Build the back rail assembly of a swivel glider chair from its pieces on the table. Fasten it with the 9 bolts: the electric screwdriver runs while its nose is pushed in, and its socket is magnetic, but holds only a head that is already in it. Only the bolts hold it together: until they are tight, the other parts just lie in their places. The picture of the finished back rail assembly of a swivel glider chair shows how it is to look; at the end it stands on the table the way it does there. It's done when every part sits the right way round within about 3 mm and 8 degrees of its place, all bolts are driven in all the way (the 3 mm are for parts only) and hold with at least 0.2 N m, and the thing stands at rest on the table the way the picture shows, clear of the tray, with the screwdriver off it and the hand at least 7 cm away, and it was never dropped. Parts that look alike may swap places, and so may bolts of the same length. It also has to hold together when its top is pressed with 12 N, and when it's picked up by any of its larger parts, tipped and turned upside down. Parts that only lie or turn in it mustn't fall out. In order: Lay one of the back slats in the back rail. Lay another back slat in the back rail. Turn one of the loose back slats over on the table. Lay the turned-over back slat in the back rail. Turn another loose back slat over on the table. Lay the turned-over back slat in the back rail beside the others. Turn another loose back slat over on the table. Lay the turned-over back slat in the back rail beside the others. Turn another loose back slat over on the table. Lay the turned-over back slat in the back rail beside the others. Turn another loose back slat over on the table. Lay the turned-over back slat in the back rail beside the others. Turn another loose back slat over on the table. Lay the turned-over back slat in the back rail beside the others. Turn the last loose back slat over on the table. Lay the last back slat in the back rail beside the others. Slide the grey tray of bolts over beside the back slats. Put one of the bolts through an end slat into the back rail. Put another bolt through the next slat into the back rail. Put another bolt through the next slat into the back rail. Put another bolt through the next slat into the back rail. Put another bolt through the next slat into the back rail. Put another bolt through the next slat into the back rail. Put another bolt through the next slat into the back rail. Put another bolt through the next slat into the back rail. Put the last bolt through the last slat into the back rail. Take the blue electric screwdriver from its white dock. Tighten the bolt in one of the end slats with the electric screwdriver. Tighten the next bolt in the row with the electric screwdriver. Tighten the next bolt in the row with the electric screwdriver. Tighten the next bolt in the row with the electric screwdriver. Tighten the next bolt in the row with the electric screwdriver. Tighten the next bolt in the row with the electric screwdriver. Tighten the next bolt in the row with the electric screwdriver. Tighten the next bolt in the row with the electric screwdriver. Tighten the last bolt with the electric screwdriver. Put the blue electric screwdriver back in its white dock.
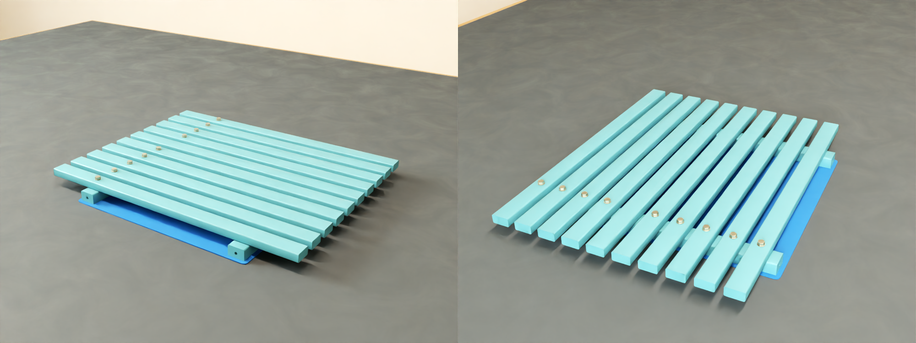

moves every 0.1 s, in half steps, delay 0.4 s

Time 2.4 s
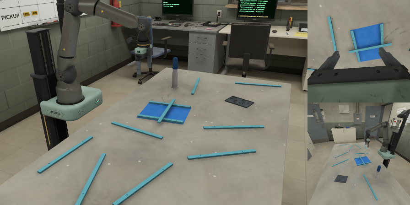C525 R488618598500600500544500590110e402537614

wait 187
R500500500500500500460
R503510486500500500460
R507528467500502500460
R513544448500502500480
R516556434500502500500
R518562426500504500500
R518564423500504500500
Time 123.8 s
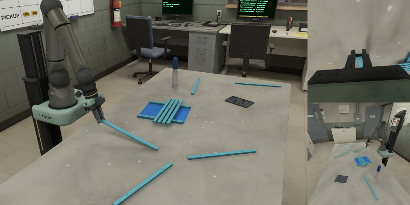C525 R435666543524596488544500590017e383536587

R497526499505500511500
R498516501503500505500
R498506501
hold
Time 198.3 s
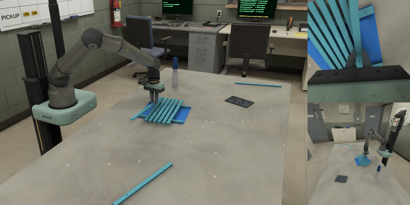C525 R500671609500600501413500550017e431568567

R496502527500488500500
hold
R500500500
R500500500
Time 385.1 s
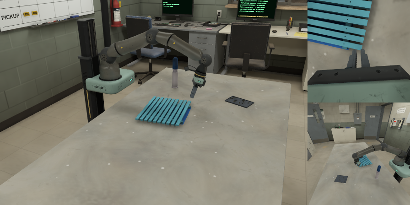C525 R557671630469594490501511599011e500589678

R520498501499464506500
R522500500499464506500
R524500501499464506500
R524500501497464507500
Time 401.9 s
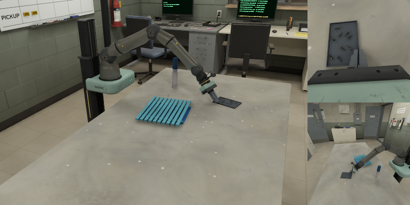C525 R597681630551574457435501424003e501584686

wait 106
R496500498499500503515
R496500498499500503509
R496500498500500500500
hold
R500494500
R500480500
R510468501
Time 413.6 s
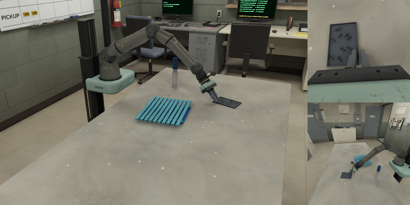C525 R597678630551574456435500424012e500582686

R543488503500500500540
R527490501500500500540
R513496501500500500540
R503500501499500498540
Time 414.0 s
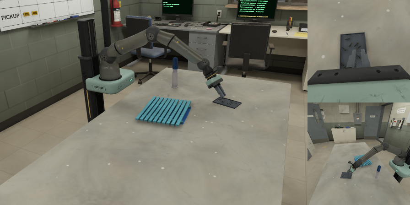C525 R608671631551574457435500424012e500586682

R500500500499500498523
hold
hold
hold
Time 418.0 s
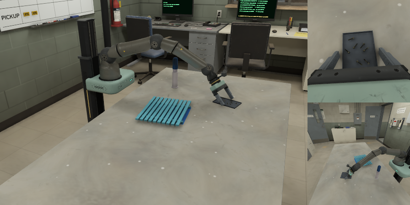C525 R614681632551574456435500424110e505598682

hold
hold
hold
R500500500
hold
hold
R500500500500500500474
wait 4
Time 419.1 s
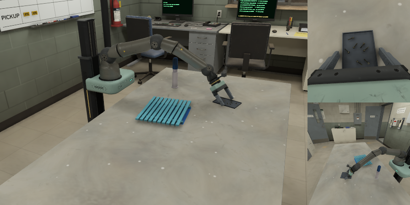C525 R614682632551574456435500424107e506599682

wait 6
R500496500
R500492500
R500486500
R500482500
R502482499
R500484500
hold
hold
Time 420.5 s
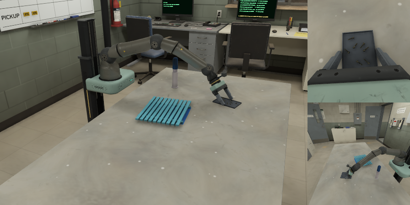C525 R613681632550575456435500424096e505598682

hold
hold
B500498500
B500492500
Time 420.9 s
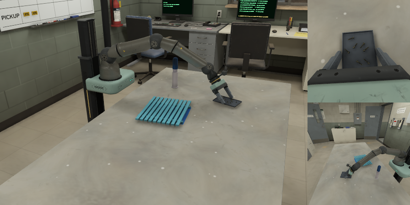C525 R613679632551574456435500424096e505597681

B500484500
B500476500
B501469500
B501462500
B500456499
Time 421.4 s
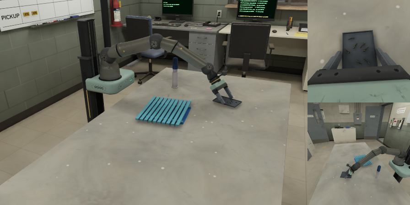C525 R613679631551574456435500424096e504597680

B500451499
B500445500
B500440500
B501437500
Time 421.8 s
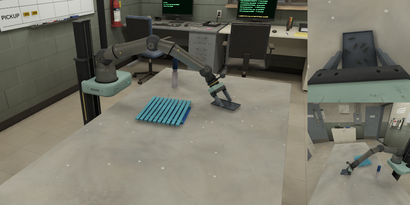C525 R607679618551574456435500424096e499597668

B501435500
B500433500
B500431499
B501431499
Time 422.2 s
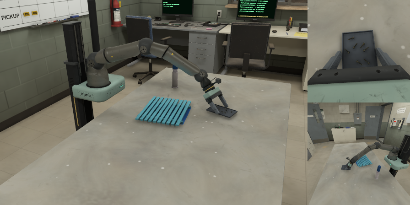C525 R596679596551574456435500424096e488597646

R498494501 B501432500
B500434500
B501436499
B501439499
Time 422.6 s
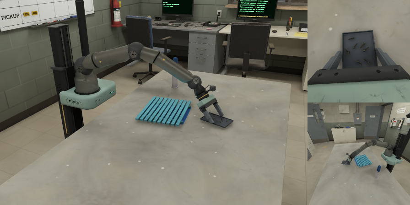C525 R583679569551574456435500424096e475597619

B500443500
B500448500
B501453500
B501459500
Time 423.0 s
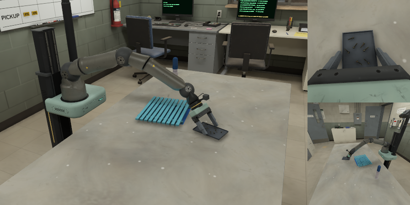C525 R570679541551574456434500425096e462597592

B500465500
B500473500
B500480500
B500488500
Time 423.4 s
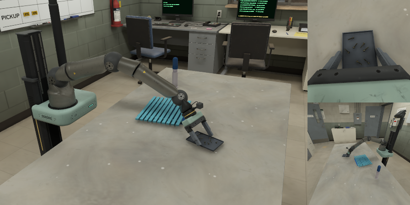C525 R560679520551574456434500425096e451597570

hold
hold
hold
hold
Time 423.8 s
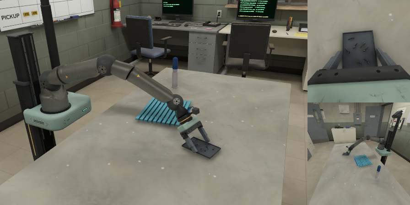C525 R554679508550574456434500425096e446597558

hold
hold
hold
hold
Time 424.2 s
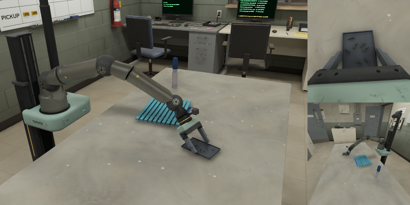C525 R554679508550574456434500425096e445597558

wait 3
R497494502
R484494508
R468494517
R452492522
R441494528
R436496531
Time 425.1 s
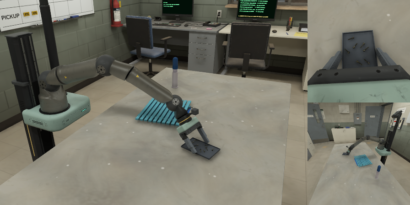C525 R553679508551574456434500425096e445597558

R436496531
R436496531
R435496532
R436496534
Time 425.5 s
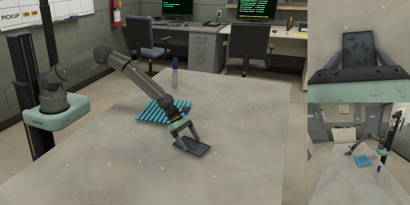C525 R542679513551574456435500424096e443586564

R435496532
R434496530
R436496531
R435496529
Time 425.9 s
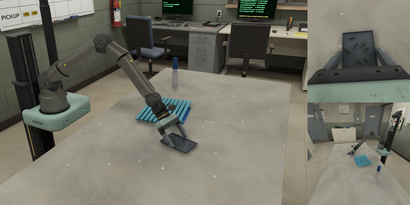C525 R528679520551574457435501424096e441576579

R435496529
R437496528
R437496528
R440496529e483494546
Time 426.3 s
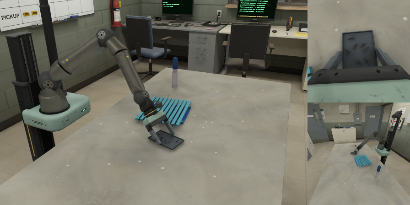C525 R513680528551574457435501424096e440573600

R445496525
R459500518
R475502512
R486504505
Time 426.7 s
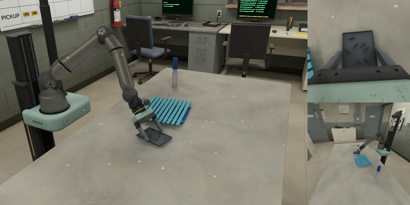C525 R499679534551574456434501424096e437573615

R494504502
R498504501
R498504501
R498502501
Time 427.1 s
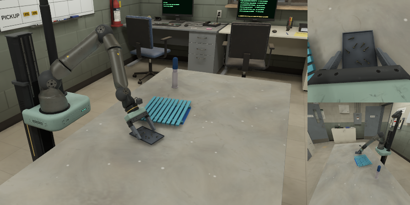C525 R491680538551574456434500425096e434573622

hold
hold
hold
hold
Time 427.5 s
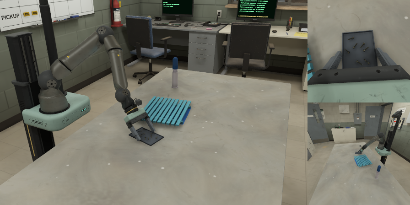C525 R491682538551574456434500425096e435574623

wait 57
R500506500501500502514
hold
hold
hold
R498496497
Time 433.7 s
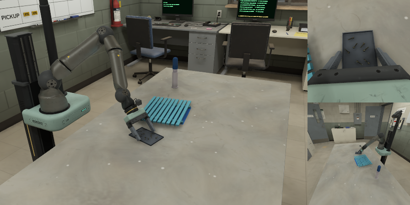C525 R491682538551574456434500425096e435575624

R497476492500502500500
R493460476500510500474
R483462446499522498500
R475470423499530498500
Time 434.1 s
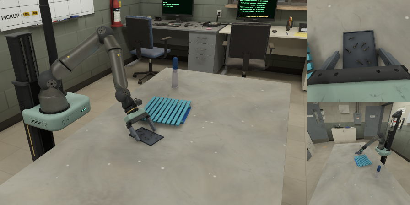C525 R491682538551574456434500425110e435575624

R472474415499534498500
R470474412498536497460
R471474414496536498460
R469476415497536499460
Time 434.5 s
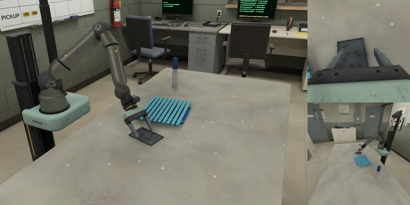C525 R488674529545574450426500433084e432568619

R470476416497536499467
R474478426497532499500
R480484441497526499500
R488488460497516499500
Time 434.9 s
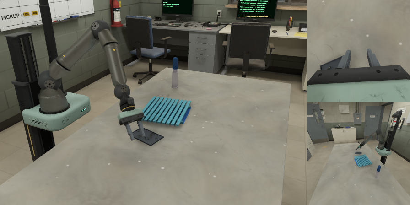C525 R482669510531572438411500455044e433565607

R495494482500506500500
R498500497500502500500
hold
hold
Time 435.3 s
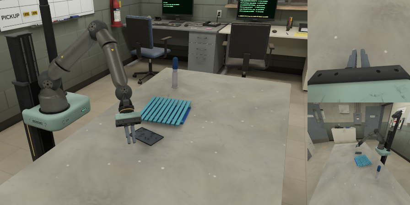C525 R476664495517571432403500476011e432563596

hold
B500502500
B500510500
B500524500
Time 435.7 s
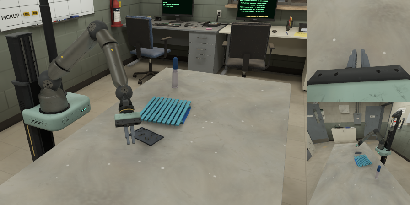C525 R476664494516571431402500478011e433563594

B500538500
B499549500
B499555500
B500557500
B500555500
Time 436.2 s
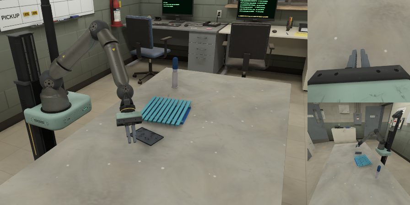C525 R478664498516571431402500478011e435563599

B499549500
B499539500
B500526500
B500511500
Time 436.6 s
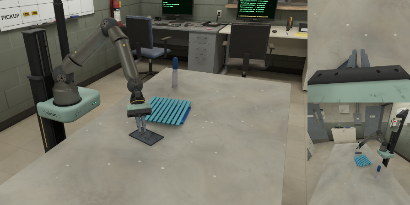C525 R488664519516571431402500478011e445563620

hold
hold
hold
hold
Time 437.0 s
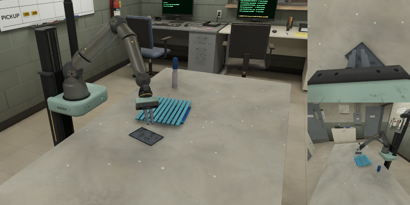C525 R496664536516571431402500478011e453563636

hold
hold
hold
hold
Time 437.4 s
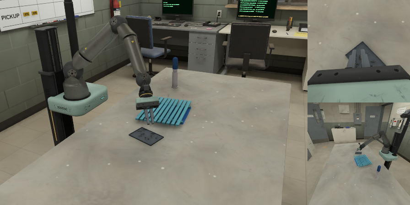C525 R496664536516571431402500478011e453563636

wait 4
R500504500
R500516500
R500528500
R502538499
R499540498
R500536500
R500526500
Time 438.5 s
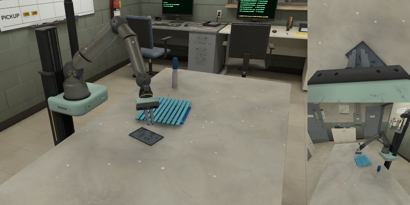C525 R496666536516571431402500478011e454565637

R500514500
hold
hold
hold
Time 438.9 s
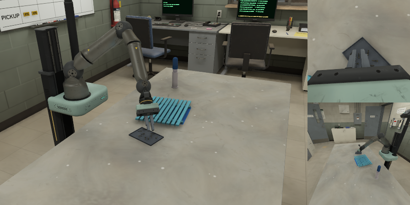C525 R496674536516571431402500478011e460572638

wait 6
R501508502
R501520502
R501524502
R500520500
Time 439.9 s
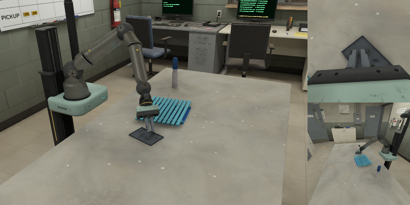C525 R496676536516571431402500478011e461573639

R500514500
R500508500
hold
hold
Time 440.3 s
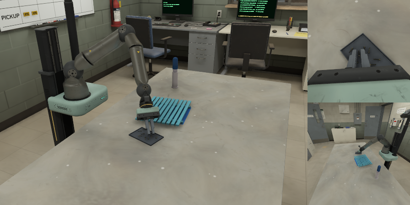C525 R496679536516571431402500478011e463576639

hold
hold
hold
hold
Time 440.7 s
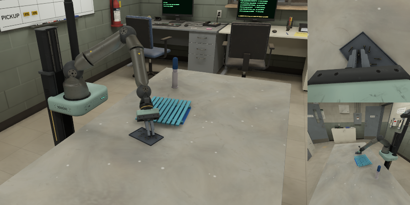C525 R496681536516571431402500478011e464578640

hold
R499502498
R499502498500500500489
hold
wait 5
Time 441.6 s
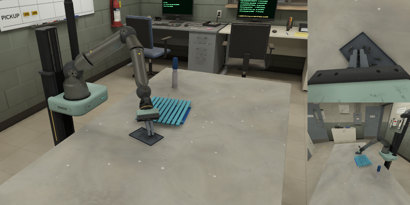C525 R496681536516570431402500478006e464579640

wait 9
R501488502503500501500
R503470505
R512464521511504502500
R527468544523510506500
R534470554531514506500
R540476562532512505500
R541484564534512504500e471480447
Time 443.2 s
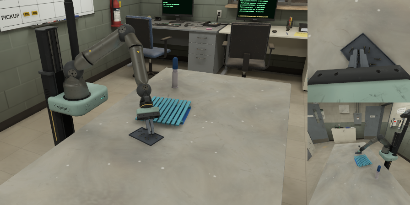C525 R496677536516571432402500478006e462574639

R542492566536514503500
R542496566536512503500
R542498566536512503500
R542500566536512503500
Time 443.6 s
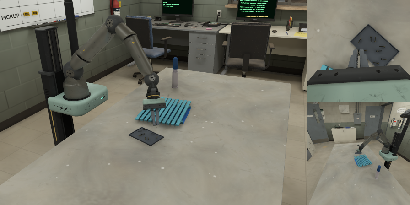C525 R504671548507584446401500487006e449560622

R542500566534514501500
R539502565533514499500
R542502566535512498500
R542502566535512498500
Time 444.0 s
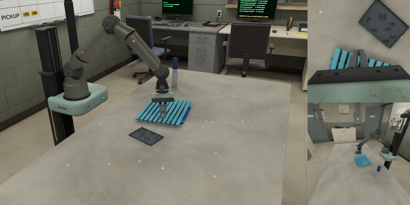C525 R513670562501595469400500496006e447560614

R543502563534514496500
R543502563534514496500
R544502565533512495500
R545500566534512494500e514528485
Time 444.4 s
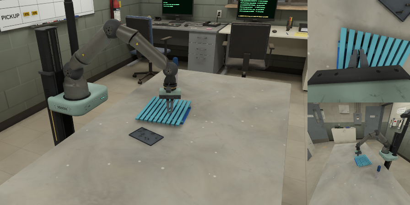C525 R522669577499600495400500506006e450565608

R545498564534514494500
R545498564533514492500
R544496562532512490500
R543498560530512492500
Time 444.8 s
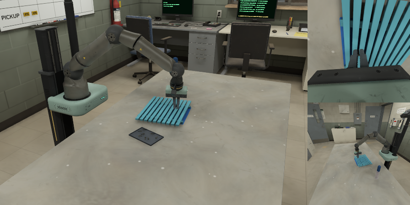C525 R532670592503598520401499516006e453571603

R542498556530512492500
R532508541523510492500
R517522522513506494500
R508522512
